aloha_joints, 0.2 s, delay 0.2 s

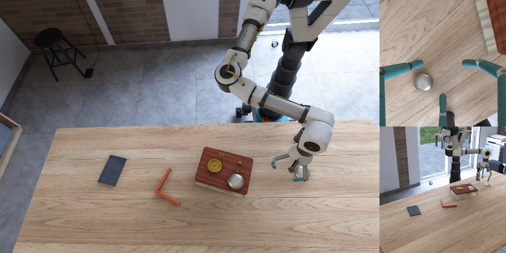R joints 67 32 -76 93 70 -93 -143, 616 -130 864, 0 0 -100, -93 -37 0, 90, tips 0 -51 199, 45 26 199, -45 26 199. Torso joints 396. Base. Camera 936 -462 1808, -49 -9 -86, -2 100 -9
[1.172, 0.552, -1.318, 1.621, 1.215, -1.615, -2.503, 0.52, 0.000, -0.051, 0.199, 0.045, 0.026, 0.199, -0.045, 0.026, 0.199, 0.396, 0.000, 0.000, 0.000]

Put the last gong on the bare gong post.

[1.138, 0.410, -1.395, 1.575, 1.160, -1.552, -2.666, 0.52, 0.000, -0.052, 0.199, 0.045, 0.026, 0.199, -0.045, 0.026, 0.199, 0.396, 0.000, 0.000, 0.000]
